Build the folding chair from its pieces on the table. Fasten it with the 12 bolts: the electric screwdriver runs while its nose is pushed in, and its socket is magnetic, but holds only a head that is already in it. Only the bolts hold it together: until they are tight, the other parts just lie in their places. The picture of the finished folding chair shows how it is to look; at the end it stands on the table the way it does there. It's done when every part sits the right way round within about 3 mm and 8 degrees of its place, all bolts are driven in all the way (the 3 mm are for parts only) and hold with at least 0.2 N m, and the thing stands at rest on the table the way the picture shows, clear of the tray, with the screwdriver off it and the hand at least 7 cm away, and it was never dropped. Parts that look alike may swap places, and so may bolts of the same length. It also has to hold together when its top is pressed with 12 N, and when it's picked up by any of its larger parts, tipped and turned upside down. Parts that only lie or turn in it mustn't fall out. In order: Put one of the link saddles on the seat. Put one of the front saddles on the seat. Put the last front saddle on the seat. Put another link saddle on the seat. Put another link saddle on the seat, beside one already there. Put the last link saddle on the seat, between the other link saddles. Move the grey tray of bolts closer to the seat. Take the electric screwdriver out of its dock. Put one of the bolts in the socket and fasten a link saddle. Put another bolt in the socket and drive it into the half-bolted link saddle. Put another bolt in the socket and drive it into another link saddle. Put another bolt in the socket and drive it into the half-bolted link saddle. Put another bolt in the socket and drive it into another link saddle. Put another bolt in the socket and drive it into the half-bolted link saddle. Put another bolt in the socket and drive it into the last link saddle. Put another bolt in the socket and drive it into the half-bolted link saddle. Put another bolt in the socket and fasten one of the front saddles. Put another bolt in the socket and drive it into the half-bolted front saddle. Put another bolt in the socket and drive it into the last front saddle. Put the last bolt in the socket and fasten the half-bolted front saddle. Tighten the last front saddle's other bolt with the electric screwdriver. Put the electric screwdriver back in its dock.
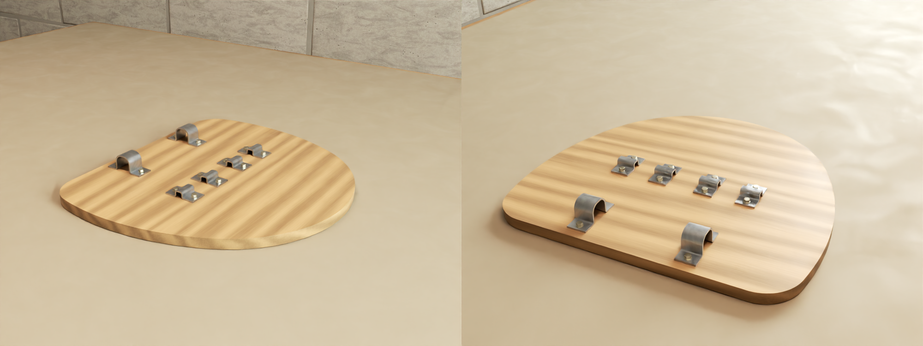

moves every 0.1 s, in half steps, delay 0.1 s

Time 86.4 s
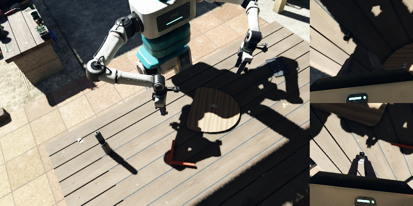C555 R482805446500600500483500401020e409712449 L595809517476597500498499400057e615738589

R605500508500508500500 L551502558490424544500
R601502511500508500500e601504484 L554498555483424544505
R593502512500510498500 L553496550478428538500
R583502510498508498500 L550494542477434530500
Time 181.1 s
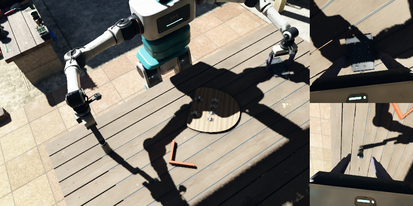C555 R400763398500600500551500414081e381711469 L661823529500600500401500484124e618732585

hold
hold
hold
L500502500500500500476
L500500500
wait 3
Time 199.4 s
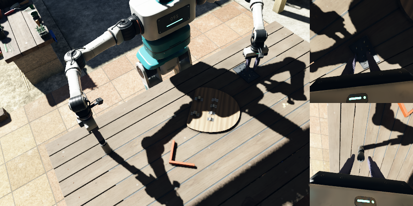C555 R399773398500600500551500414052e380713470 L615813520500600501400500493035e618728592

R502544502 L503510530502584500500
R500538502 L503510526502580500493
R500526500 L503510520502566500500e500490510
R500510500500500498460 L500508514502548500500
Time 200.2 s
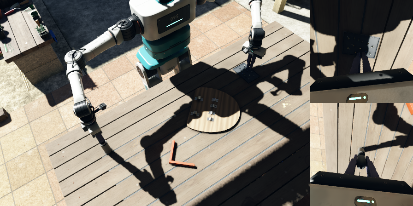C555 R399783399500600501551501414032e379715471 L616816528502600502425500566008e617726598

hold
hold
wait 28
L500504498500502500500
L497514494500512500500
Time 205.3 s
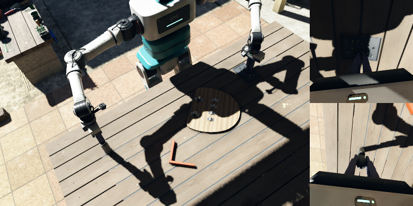C555 R399783399500600501550500414032e379715471 L616822526502600502431500572008e618729595

R500500500500500500500 L500500500
hold
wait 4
R500496500 L500500500500500500503
R500480500 L498500500500500500503
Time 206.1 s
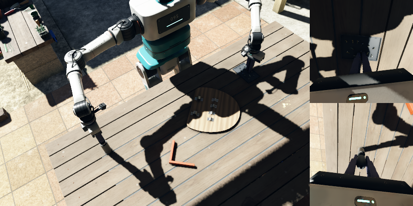C555 R399783399500600501550500414032e379715471 L616822526502600502431500572008e617729595

R500460500 L498500500500500500503
R500442500 L500500500500500500503
R498432500 L500502500500500500489
R498416498
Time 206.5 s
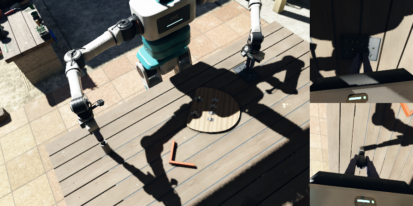C555 R399774399500600500550500414032e379714471 L615822526502600502431500572011e617729595

R500408500
R502422500
R500448500
R500476500
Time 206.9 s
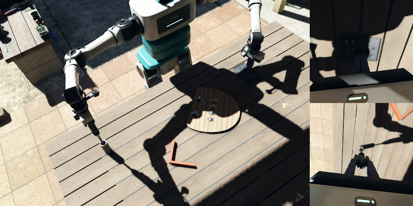C555 R399757399500600501550500414032e381712469 L615822526502600502431500572001e618729595

R500492500
hold
hold
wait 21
R511496504 L500490502
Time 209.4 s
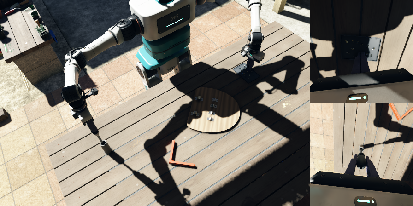C555 R399755399500600501551500414032e382711468 L615822526502600502431500572002e617729595

R531496517 L500466500
R554496529 L487448486493502505500
R576498539 L459448465481506522500
R591500545 L433462443468508536500
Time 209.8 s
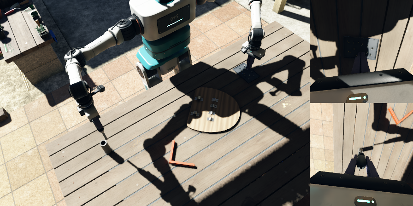C555 R407755403500600500550500414032e381712469 L613814524499600498432500573002e618727597

R593502547 L416478425460510548500
R591502547 L409486419454512553500
R594502549 L406486417453512555500
R596504552e517490483 L405484419455510557500
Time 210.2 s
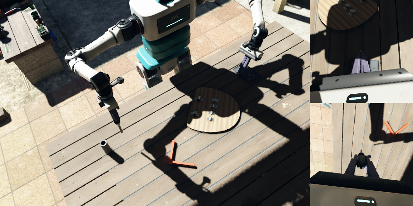C555 R427756413499600500550500414032e381712468 L594809509463589472438499579002e617727600

R599504554 L407484423457510558500
R598502552 L410482424457510558500
R600502549 L412482424457510558500
R600502547e548488463 L419490429464508551500
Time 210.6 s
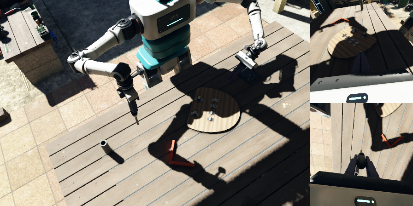C555 R449757425499600500550501414032e386710463 L574805492428552454446499584002e615738593

R597502546 L427512442476506537500e467582441
R593500545 L439528456486502523500
R594500551 L456534471494500509500
R594502552 L473530484
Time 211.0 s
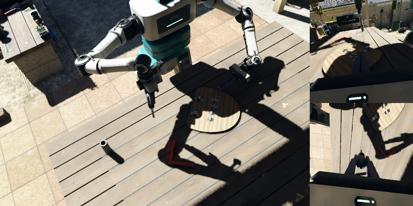C555 R470758435499600501550501414032e398707455 L559808481416525451449500586002e608756581

R592502549 L489514494
R591500545
R593498545
R595496544
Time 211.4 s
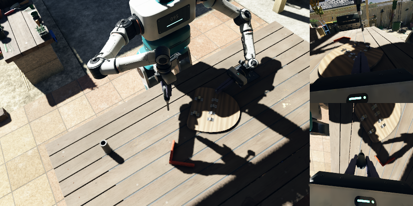C555 R490758445499600501550501414032e414706447 L557811479417525451449500586002e606759578

R593496545
R593498545e592484494
R591502547
R591502547
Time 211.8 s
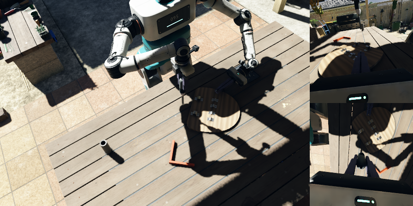C555 R511758455499600501550501414032e435703444 L557811479417525451449500586002e606759579

R593498547
R598496548
R600498549
R598500548
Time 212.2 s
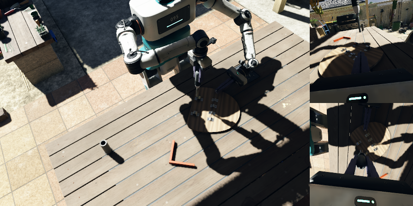C555 R532758465499600501550501414032e457701446 L557811479417525451449500586002e606759579

R595498546
R591498547
R587504546
R567516537
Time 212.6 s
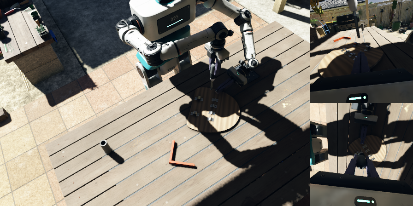C555 R552759475499600501550502414032e478701455 L557811479417525451449500586002e606759579

R534532520
R509534506
R500520500
hold
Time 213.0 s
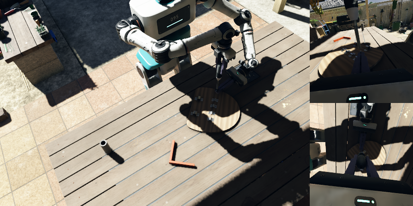C555 R559765480500600501550501414032e487703461 L557811479417525451449500586002e606759579

hold
hold
hold
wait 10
R498498500500512500500
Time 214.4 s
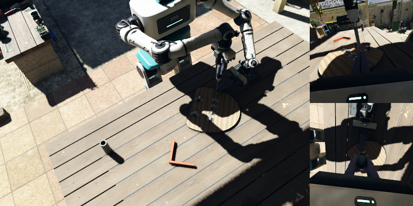C555 R559765479500600501550501414032e487704461 L557811479417525451449500586002e606759579

R491498497500534500500
R491498497500558500500
R496502499500580500500
R500502500500592500500
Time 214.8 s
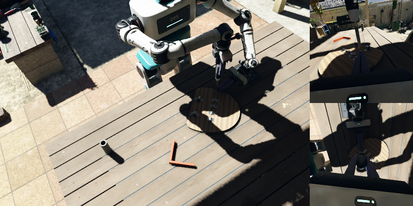C555 R558765479500600501520501402032e486703460 L557811479417525451449500586002e606759579

R500500498500598500500
R500498498500600500500
R500500500500600500500
R502500500498598500500
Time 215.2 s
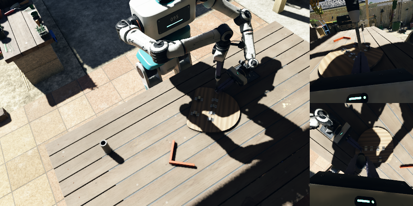C555 R558766479500600501449501414032e485702460 L557811479417525451449500586002e606759579

R502500500500594500500
R500500500500580500500
R500500500500560500500
R500500502500538500500
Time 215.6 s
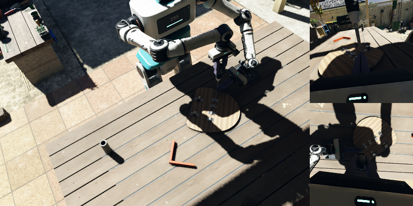C555 R558766479500600500407500462032e485701460 L557811479417525451449500586002e606759579

hold
hold
R500498498500500500500
hold
hold
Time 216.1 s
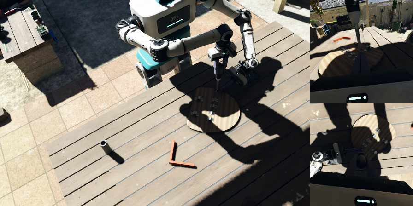C555 R558767479500600500404500473032e485700460 L557811479417525451449500586002e606759579

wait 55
R498500500
R495506497
R493510493
R497510494
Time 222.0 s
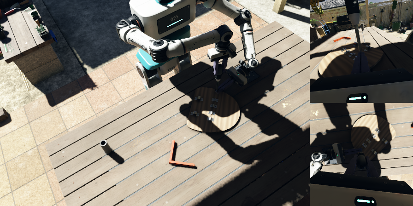C555 R558768478500600500404500473032e485701460 L557811479417525451449500586002e606759579

R502506500500488500500
R504502501500452500500
R502500502500418500500
R502500502500406500500
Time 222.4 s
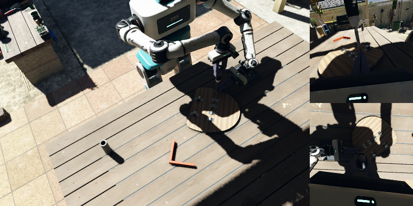C555 R558769478500600500413500451032e485702460 L557811479417526451449500586002e606759579

R503500504500404500500
R503500504500404500500
R501500504500402500500
R501500504500402502500
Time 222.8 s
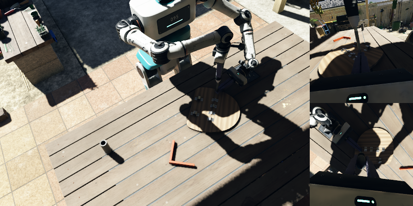C555 R559769478500600500468500405032e485704460 L557811479417526451449500586002e606759579

R501500506500404502500
R499500504500404500500
R499502504500414500500
R498504502500452500500
